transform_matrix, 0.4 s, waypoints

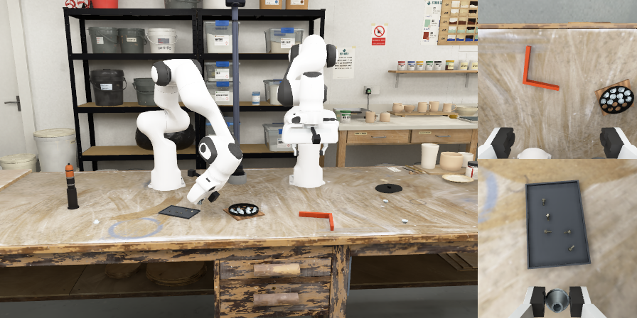R 475 -180 73, -33 -51 -80, -84 54 0, 22. L 605 231 294, 0 0 -100, 0 -100 0, 80. Camera 2013 -113 618, -97 6 -24, 6 100 0
right matrix: -0.435 -0.839 -0.326 0.475 -0.667 0.543 -0.510 -0.180 0.605 -0.004 -0.796 0.073; gripper: 0.022
left matrix: 1.000 -0.003 0.001 0.605 -0.003 -1.000 0.001 0.231 0.001 -0.001 -1.000 0.294; gripper: 0.080

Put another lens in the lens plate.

right matrix: -0.358 -0.867 -0.347 0.425 -0.618 0.498 -0.608 -0.057 0.700 -0.004 -0.714 0.077; gripper: 0.017
